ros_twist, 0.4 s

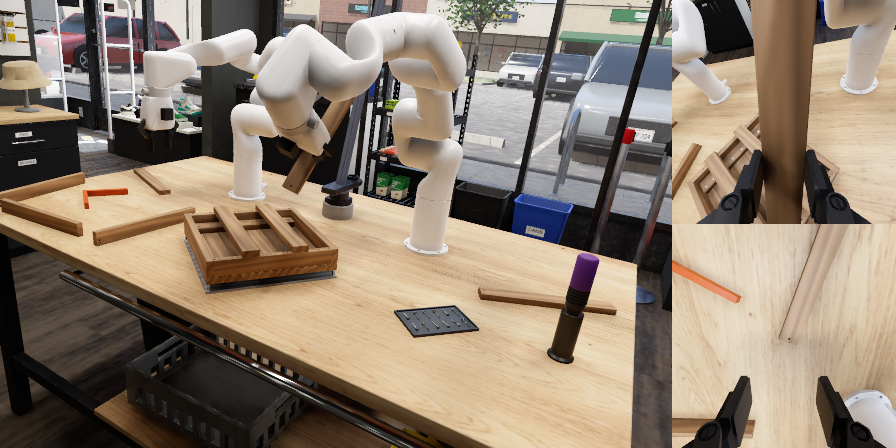R 247 -544 171, 1 0 -100, -100 6 -1, 58. L 456 171 308, -79 -27 -55, -14 95 -27, 37. Camera 1324 738 522, -82 -46 -34, -51 85 9

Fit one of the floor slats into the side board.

right_twist: {linear: {x: -0.074, y: -0.144, z: -0.041}, angular: {x: 0.00, y: 0.00, z: -0.58}}
right_gripper: {position: 0.058}
left_twist: {linear: {x: 0.000, y: 0.000, z: 0.000}, angular: {x: 0.00, y: 0.00, z: 0.00}}
left_gripper: {position: 0.000}
